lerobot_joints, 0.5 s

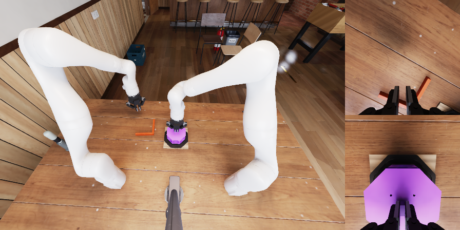R joints 36 33 -18 103 13 46 -60, 351 0 116, -1 0 -100, 1 -100 0, 7. L joints -2 26 -14 103 8 52 -46, 482 270 161, 0 0 -100, 50 -87 0, 11. Camera -85 4 819, 62 3 -79, 5 -100 0
{"right_j1.pos": 36.1, "right_j2.pos": 32.8, "right_j3.pos": -17.9, "right_j4.pos": 103.1, "right_j5.pos": 13.0, "right_j6.pos": 46.4, "right_j7.pos": -59.7, "right_grip.pos": 8, "left_j1.pos": -2.4, "left_j2.pos": 26.4, "left_j3.pos": -14.4, "left_j4.pos": 102.7, "left_j5.pos": 8.1, "left_j6.pos": 51.8, "left_j7.pos": -45.6, "left_grip.pos": 12}

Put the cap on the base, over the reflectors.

{"right_j1.pos": 36.9, "right_j2.pos": 32.2, "right_j3.pos": -17.1, "right_j4.pos": 105.0, "right_j5.pos": 14.0, "right_j6.pos": 43.6, "right_j7.pos": -60.9, "right_grip.pos": 0, "left_j1.pos": -2.4, "left_j2.pos": 26.4, "left_j3.pos": -14.4, "left_j4.pos": 102.7, "left_j5.pos": 8.1, "left_j6.pos": 51.8, "left_j7.pos": -45.6, "left_grip.pos": 12}
